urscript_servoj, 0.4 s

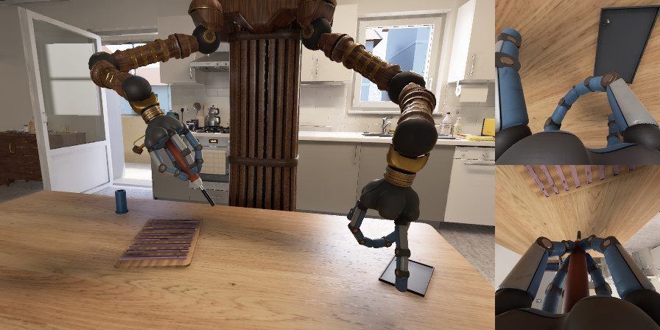R joints 55 72 -109 105 91 -50 -89, 623 -96 224, 2 57 -82, -69 60 40, 21, tips 0 -20 179, 21 -3 178, 4 21 177, -19 3 177. L joints 57 59 -95 69 74 -80 -58, 674 403 77, -15 -18 -97, -31 94 -13, 0, tips 0 7 163, 126 0 172, 1 -8 163, -126 0 172. Torso joints 495. Base. Camera 1362 241 408, -96 -21 -20, -22 98 1
servoj([0.9566, 1.2629, -1.8962, 1.8304, 1.5933, -0.8693, -1.5521]) # right
rq_move(227) # right
set_thumb([0.000, -0.020, 0.179]) # right
set_index([0.021, -0.003, 0.178]) # right
set_middle([0.004, 0.021, 0.177]) # right
set_ring([-0.019, 0.003, 0.177]) # right
servoj([0.9930, 1.0250, -1.6574, 1.2123, 1.2895, -1.4048, -1.0084]) # left
rq_move(255) # left
set_thumb([0.000, 0.007, 0.163]) # left
set_index([0.126, 0.000, 0.172]) # left
set_middle([0.001, -0.008, 0.163]) # left
set_ring([-0.126, 0.000, 0.172]) # left
set_torso([0.495])
set_base([0.000, 0.000, 0.0000])

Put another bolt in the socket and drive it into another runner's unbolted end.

servoj([1.0382, 1.1165, -1.8209, 1.7463, 1.8034, -0.8675, -1.7398]) # right
rq_move(247) # right
set_thumb([0.000, 0.008, 0.160]) # right
set_index([-0.021, -0.001, 0.147]) # right
set_middle([0.001, -0.019, 0.147]) # right
set_ring([0.018, 0.000, 0.149]) # right
servoj([0.9929, 0.9729, -1.5831, 1.2651, 1.3741, -1.4602, -0.7449]) # left
set_thumb([0.000, 0.005, 0.161]) # left
set_index([0.126, 0.000, 0.171]) # left
set_middle([0.000, -0.004, 0.160]) # left
set_ring([-0.127, 0.000, 0.171]) # left
set_base([0.000, 0.000, 0.0001])
